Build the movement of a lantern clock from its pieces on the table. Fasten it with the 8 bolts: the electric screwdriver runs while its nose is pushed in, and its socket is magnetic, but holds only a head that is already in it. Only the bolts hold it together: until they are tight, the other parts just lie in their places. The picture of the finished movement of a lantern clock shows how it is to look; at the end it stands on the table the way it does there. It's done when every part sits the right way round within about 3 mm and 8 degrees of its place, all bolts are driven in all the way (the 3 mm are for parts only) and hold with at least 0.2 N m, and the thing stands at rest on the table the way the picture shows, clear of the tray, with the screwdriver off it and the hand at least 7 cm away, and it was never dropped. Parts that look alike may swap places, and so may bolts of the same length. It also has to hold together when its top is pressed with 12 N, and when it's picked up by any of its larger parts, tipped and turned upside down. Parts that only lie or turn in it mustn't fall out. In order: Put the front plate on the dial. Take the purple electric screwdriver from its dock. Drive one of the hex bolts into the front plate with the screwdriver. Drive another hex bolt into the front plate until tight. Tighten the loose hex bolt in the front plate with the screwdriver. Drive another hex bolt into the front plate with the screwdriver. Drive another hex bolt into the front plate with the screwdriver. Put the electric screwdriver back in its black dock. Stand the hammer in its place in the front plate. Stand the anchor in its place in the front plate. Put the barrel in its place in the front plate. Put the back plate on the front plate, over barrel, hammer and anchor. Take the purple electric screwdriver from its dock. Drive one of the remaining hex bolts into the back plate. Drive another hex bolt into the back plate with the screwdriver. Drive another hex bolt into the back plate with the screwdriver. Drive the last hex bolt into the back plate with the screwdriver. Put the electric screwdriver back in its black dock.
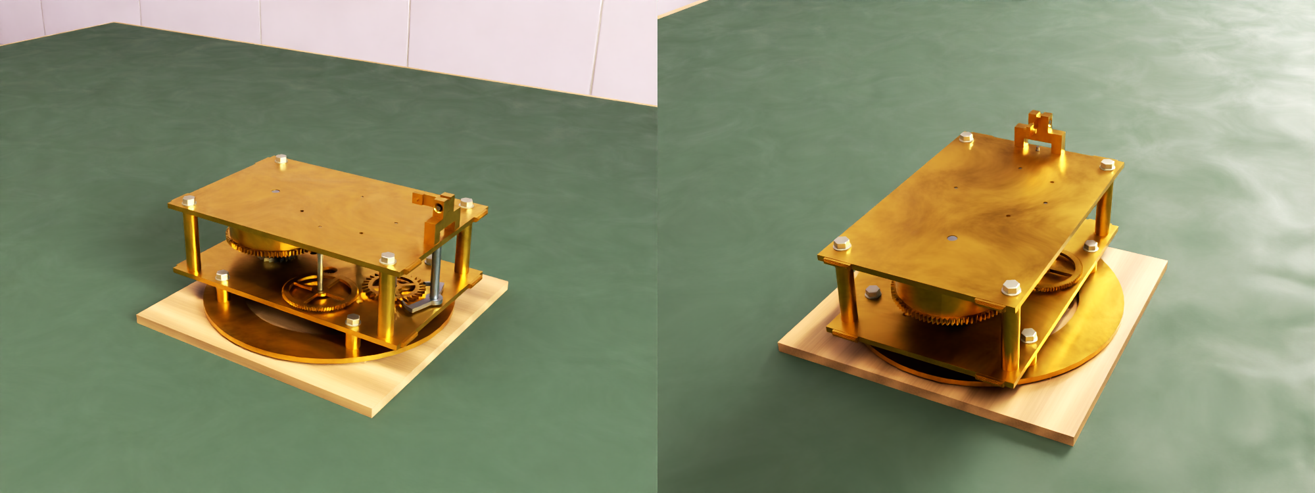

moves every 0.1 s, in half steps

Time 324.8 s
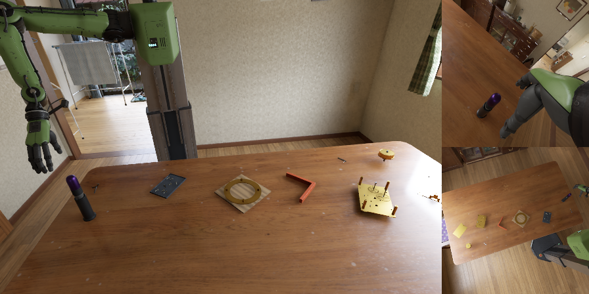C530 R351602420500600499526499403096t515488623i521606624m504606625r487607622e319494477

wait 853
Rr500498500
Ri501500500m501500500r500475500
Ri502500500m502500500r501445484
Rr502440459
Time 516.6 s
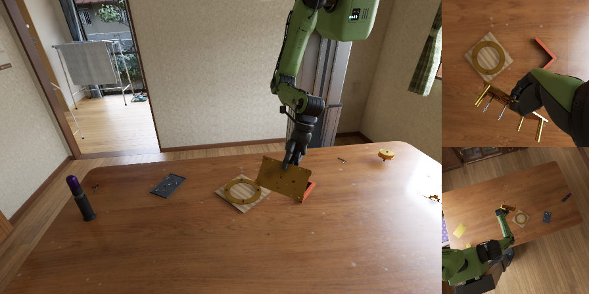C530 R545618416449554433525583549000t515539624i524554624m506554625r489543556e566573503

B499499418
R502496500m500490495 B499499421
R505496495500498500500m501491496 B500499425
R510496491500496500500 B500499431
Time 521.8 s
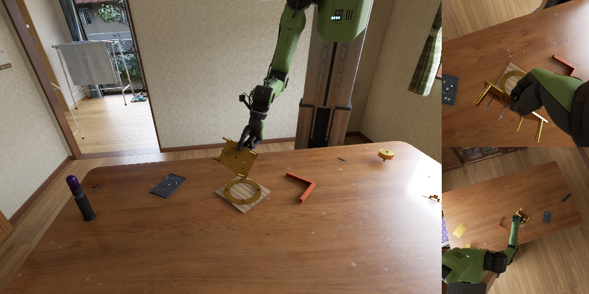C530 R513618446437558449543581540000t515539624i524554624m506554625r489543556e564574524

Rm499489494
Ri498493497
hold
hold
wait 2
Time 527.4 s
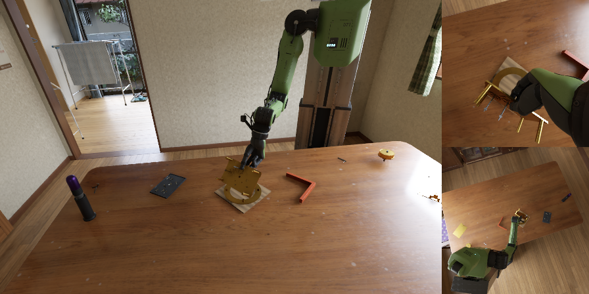C530 R515637441440558444541582541000t515539624i523554624m506553625r489543556e565598521

hold
hold
hold
hold
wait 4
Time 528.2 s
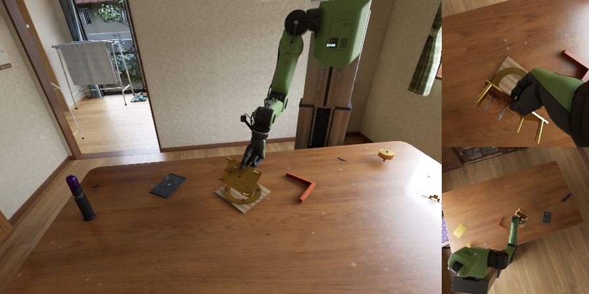C530 R515637441440558444541582541000t515539624i523554624m506553625r489543556e565598521

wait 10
Rt500514494
hold
hold
hold
hold
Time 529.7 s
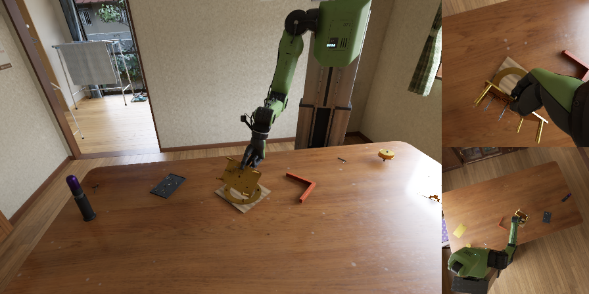C530 R515637441440558444541582541000t515539623i523554624m506553625r489543556e565598521

hold
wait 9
Ri499492497
hold
hold
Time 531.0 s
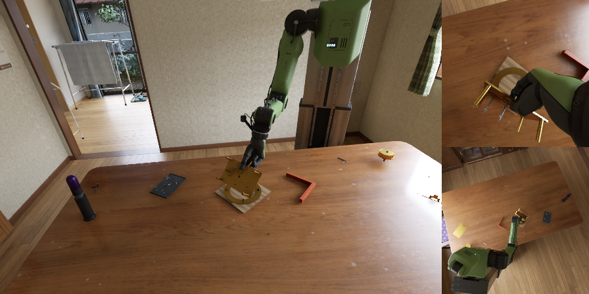C530 R515637441440558444541582541000t515539623i524553624m506553625r489543556e565598521

Ri498494497
Rt501514495
hold
Ri498493498
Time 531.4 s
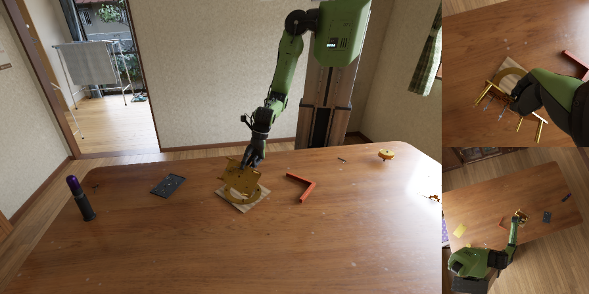C530 R515637441440558444541582541000t515539623i524554624m506553625r489543556e565598521

hold
Ri498492497
hold
hold
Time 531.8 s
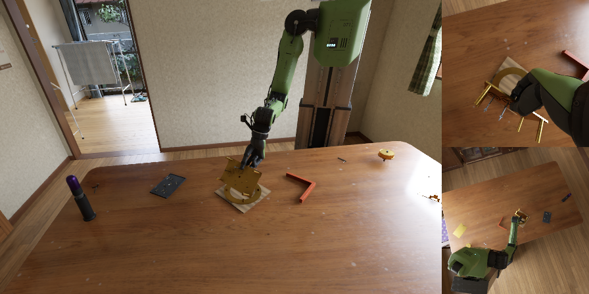C530 R515637441440558444541582541000t515539623i523554624m506553625r489543556e565598521

hold
hold
hold
hold
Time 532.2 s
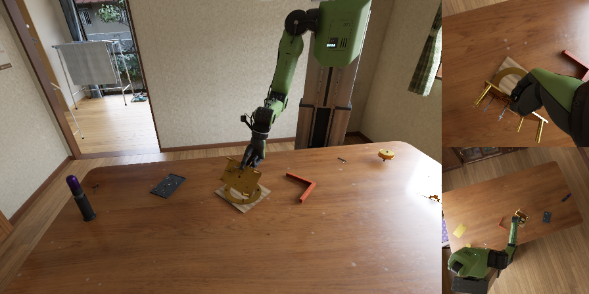C530 R515637441440558444541582541000t515539623i523554624m506553625r489543556e565598521

hold
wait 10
Rt500514495
hold
hold
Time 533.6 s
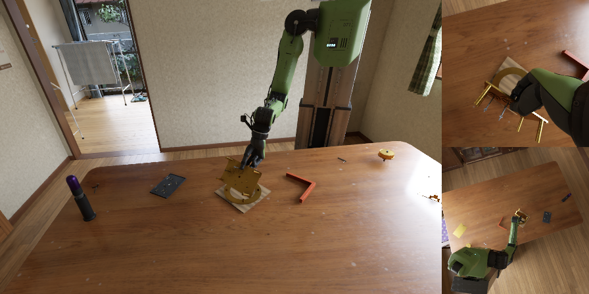C530 R515637441440558444541582541000t514538624i523554624m506553625r489543556e565598521

hold
hold
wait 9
Rt501514494
hold
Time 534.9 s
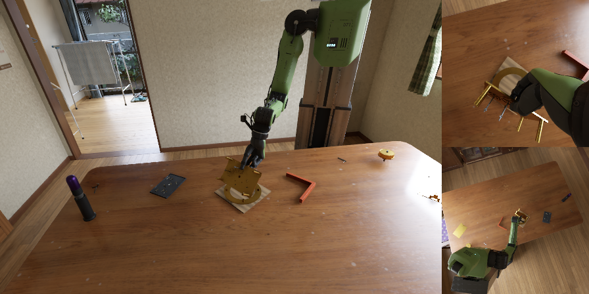C530 R515637441440558444541582541000t514539623i523554624m506553625r489543556e565598521

hold
Rt501514495
hold
hold
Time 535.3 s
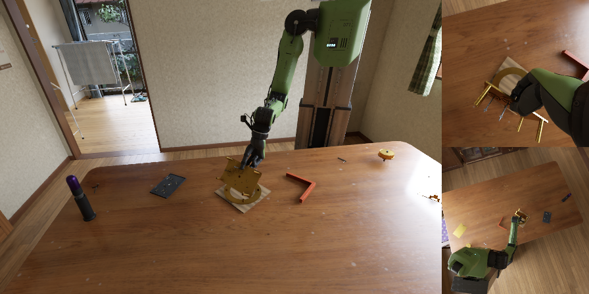C530 R515637441440558444541582541000t514538623i523554624m506553625r489543556e565598521

hold
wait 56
Rt502514495
hold
hold
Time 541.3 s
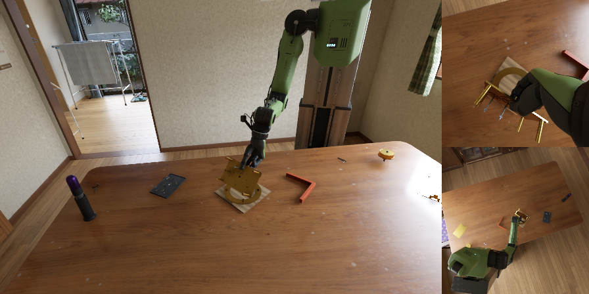C530 R515637441440558444541582541000t515539624i523554624m506553625r489543556e565598521

hold
R500498502t501514495
R500502502
R501508504
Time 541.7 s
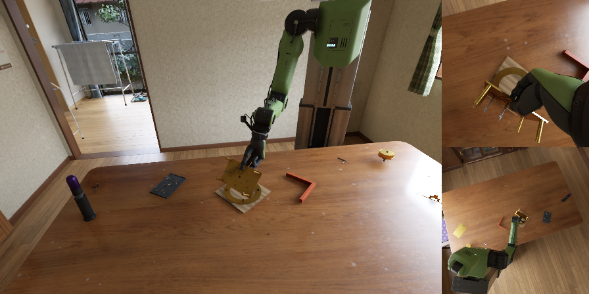C530 R515638441440558444541582541000t515539624i523554624m506553625r489543556e565598521

R501516506
R502524508500502500500
R502526510
R502522508
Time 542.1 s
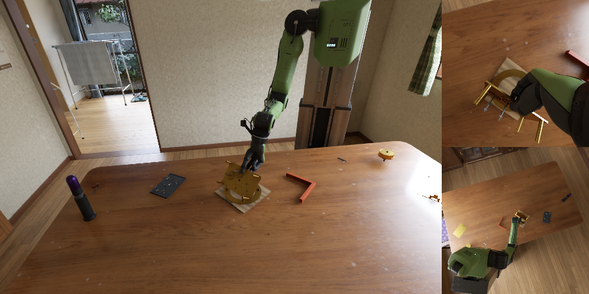C530 R516643443440558445542581541000t515539624i523554624m506553625r489543556e565599522

R503516505
R503510503
R500504502
R500500502
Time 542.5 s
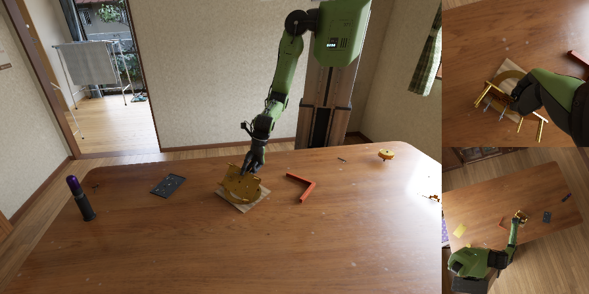C530 R516646443440558445542581541000t515539624i523554624m506553625r489543556e566599523

hold
hold
hold
hold
hold
Rt500514495
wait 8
R502498501500500500500
R502500501
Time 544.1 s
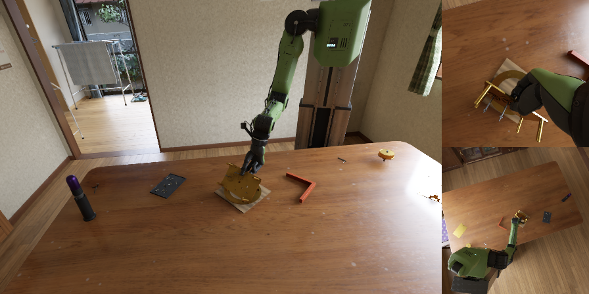C530 R516646443440558445542581541000t514539624i523554624m506553625r489543556e566599523

R507502504
R510504508502500500500
R511508510501500498500
R510510508
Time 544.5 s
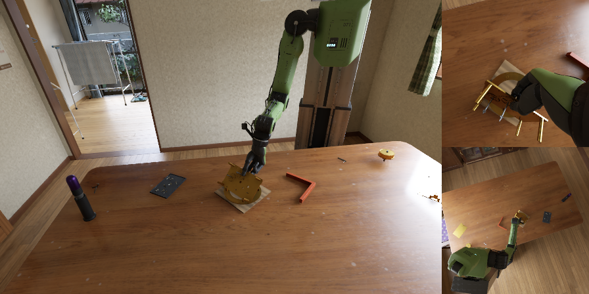C530 R517647444441560446543580542000t515540623i523554624m506553625r489543556e567599523

R510512508501500498500t500512495
R508512508
R508514508501502498500t500512495i499491497m500489495
R508514508501502498500
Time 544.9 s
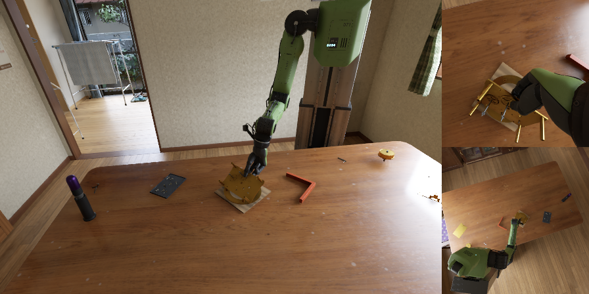C530 R519650446441561446544579542000t515542623i523554624m506553625r489543556e568600524

R508516506503500497500t500511496m499488494
R508516506i498492497m498488493
R505516505
R505518503501500498500m499489494
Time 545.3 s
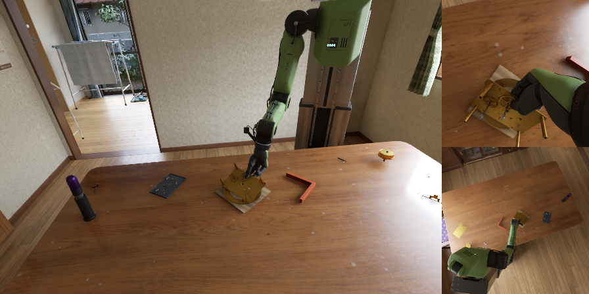C530 R521654447442562447545578543000t515542622i524553625m506552625r489543556e569600525

R504518501
R502516500501500498500t500509497
R502514500
R501510498502500500500i497490496m502489494
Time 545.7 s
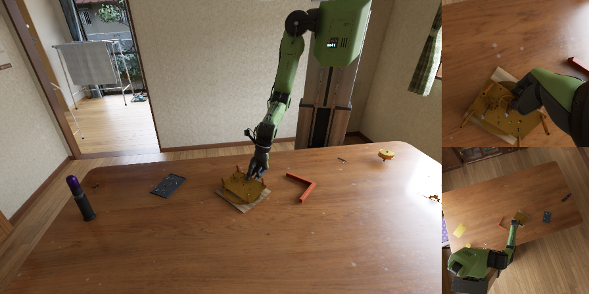C530 R522657448443563448546577543000t514543622i524554625m503553626r489543556e569600525

R501506496i497490495m502489493
R499502494502500500500m501488493
Ri498489495m499486491
hold
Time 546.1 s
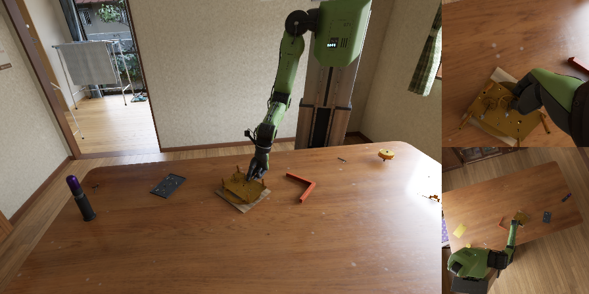C530 R522658448443564448546577543000t515543622i524555625m506554626r489543556e569600525

hold
Rm501488492
Rm501488493
Rt501508497
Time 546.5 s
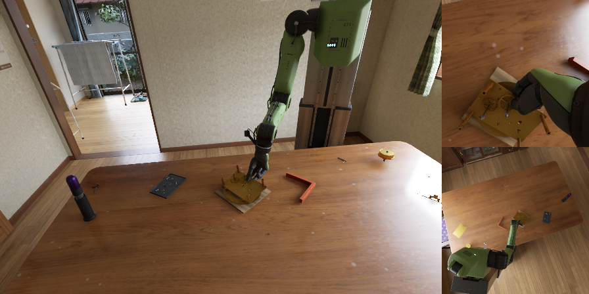C530 R522658448443564448546577544000t514543622i525554625m506553626r489543556e569600525

Rt501508497m499487492
hold
Rm501488493
Rm503489494
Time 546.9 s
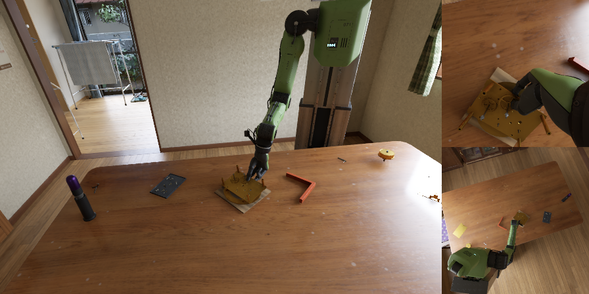C530 R522658449443564449546577544000t514543622i525554625m502553625r489543556e569600525

Ri497489495
hold
Ri496489495m500487492
R499500496
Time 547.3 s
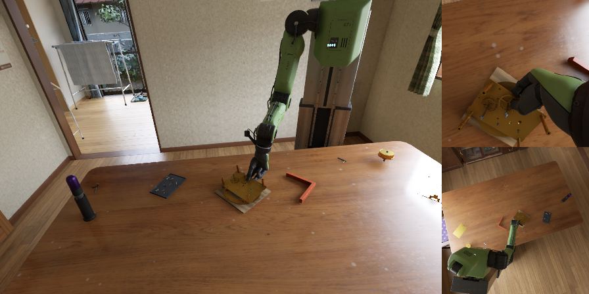C530 R522658448443564448546577544000t515543622i524554625m505553625r489543556e569600525

hold
Ri497488495
hold
hold
hold
Ri498488494
hold
hold
hold
hold
hold
Rm501487492
hold
hold
hold
hold
hold
hold
Rm501486491
hold
hold
hold
Ri498487494
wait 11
Rm501485490
hold
hold
Rt501509497
hold
hold
hold
hold
hold
hold
hold
Rm501485490
hold
hold
hold
hold
hold
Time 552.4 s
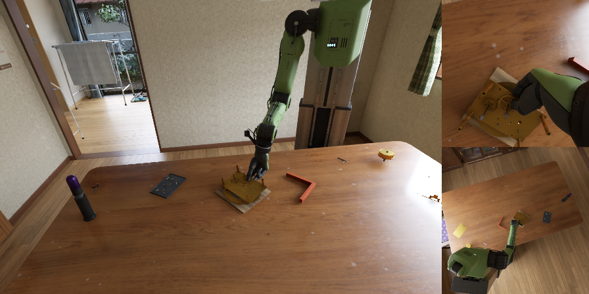C530 R522658448443564448546577544000t514542622i523553624m505552625r489543556e569600525

hold
hold
hold
hold
hold
hold
hold
hold
hold
hold
hold
Rt501510497
hold
hold
hold
hold
hold
hold
hold
hold
hold
hold
hold
hold
hold
hold
hold
Rm500484489
hold
hold
Rm500484489
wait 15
Ri497488494
hold
hold
Rt501510496
hold
hold
hold
hold
Ri499488495
hold
hold
hold
hold
hold
hold
hold
hold
R497500495
R496500493
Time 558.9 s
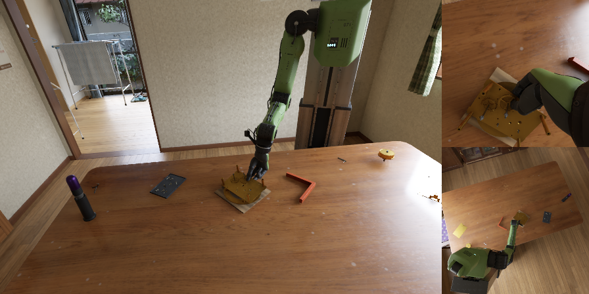C530 R522658448443564449547577544000t515542622i523553624m506552625r489543556e569600525

R494500491
hold
R496502491502500500500t500506498i499494497m499491494
Rt500501500i500499500m500499500
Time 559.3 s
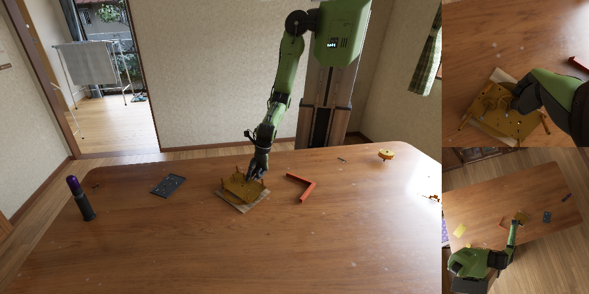C530 R521658448443564449547577544000t515543622i524554625m505553625r489543556e569600524

Rt500498500i500501500m500501500
R498500492500500500500t500496501i500502500m501502500
Rt500494501i499502499m500502499
Rt499488502i500506500m500508499r500499502
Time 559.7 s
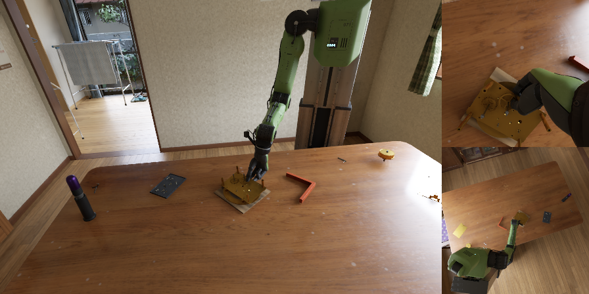C530 R521659448443564449547576544000t516544621i524558625m506557626r489543556e569600523

Rt499483503i500507500m500509499r500499505
Rt499480503i500506500m500508499r501498507
Rt500493501i499503499m500505499r501498506
Rt501500500r501499505
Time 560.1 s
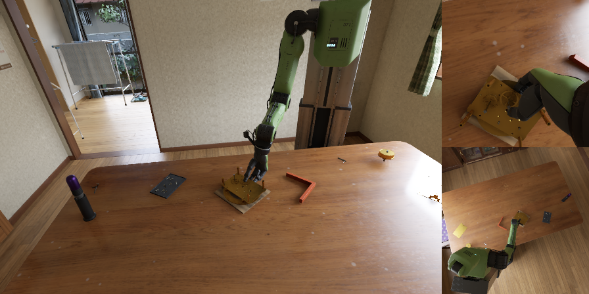C530 R521658447443564449547577544026t515526624i524568625m506566625r490540563e569600523

hold
Rt500502500i500498500m500501500r500500502
R502500501504502499500i500497500m501500500
R502500500511504495500
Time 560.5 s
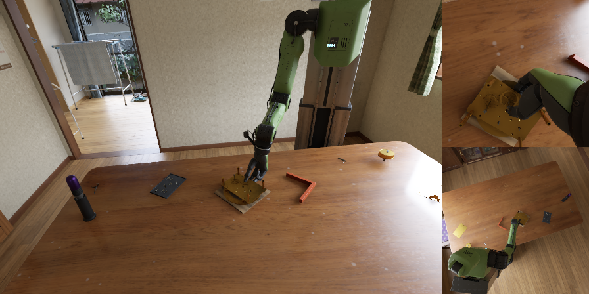C530 R521658447443566450548575545023t515529624i524567625m506566625r490540565e569600522

R500500498516504492500i500496500m500499500r500500501
R499500496520504491500
R499498496520504491500i500496500m500499501
R501498496520504491500i500496499
